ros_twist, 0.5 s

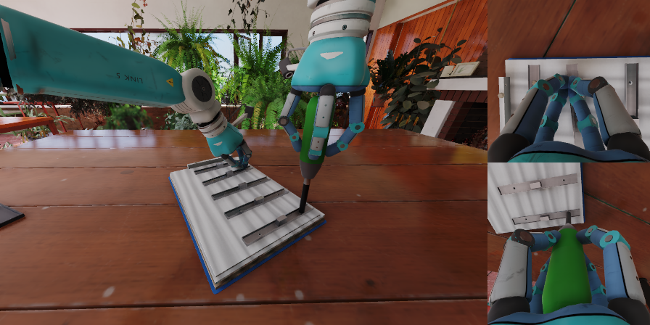R 327 -224 141, 1 -1 -100, -71 -71 0, 26, tips 0 -20 122, 20 0 122, 0 19 122, -21 0 122. L 523 -191 33, 13 -54 -83, -65 -68 34, 0, tips 0 5 122, 5 0 124, 0 -5 125, -3 0 125. Base. Head -24 25. Camera 161 -37 221, 83 -37 -42, -40 -92 0

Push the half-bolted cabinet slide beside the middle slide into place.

right_twist: {linear: {x: 0.000, y: 0.000, z: 0.000}, angular: {x: 0.00, y: 0.00, z: 0.00}}
right_gripper: {position: 0.012}
right_thumb: {thumb_x: 0.000, thumb_y: 0.000, thumb_z: 0.000}
right_index: {index_x: 0.000, index_y: 0.000, index_z: -0.002}
right_middle: {middle_x: 0.000, middle_y: 0.000, middle_z: -0.002}
right_ring: {ring_x: 0.000, ring_y: 0.000, ring_z: -0.002}
left_twist: {linear: {x: 0.000, y: 0.000, z: 0.022}, angular: {x: 0.00, y: 0.00, z: 0.00}}
left_gripper: {position: 0.000}
left_thumb: {thumb_x: 0.000, thumb_y: 0.000, thumb_z: 0.000}
left_index: {index_x: 0.000, index_y: 0.000, index_z: 0.000}
left_middle: {middle_x: 0.000, middle_y: 0.000, middle_z: 0.000}
left_ring: {ring_x: 0.000, ring_y: 0.000, ring_z: 0.000}
cmd_vel: {linear: {x: 0.000, y: 0.000}, angular: {z: 0.000}}
head: {pan: 0.00, tilt: 0.00}
